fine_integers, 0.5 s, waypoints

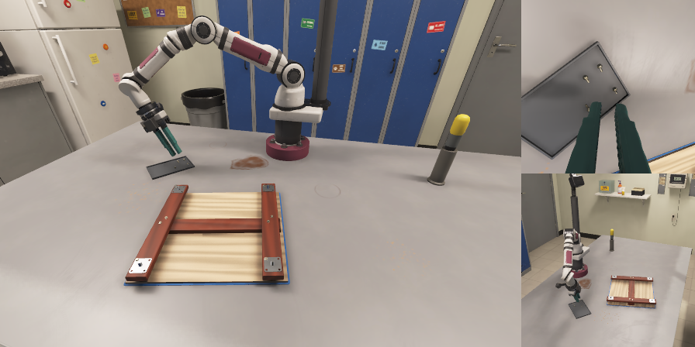R 219 -359 60, -4 41 -91, -20 89 41, 15. Camera 867 158 434, -81 -26 -52, -29 96 -2
21941,-35893,6019,3187,-30535,-6600,1491

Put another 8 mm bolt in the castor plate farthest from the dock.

19325,-38150,5309,11525,-30266,-2302,1433
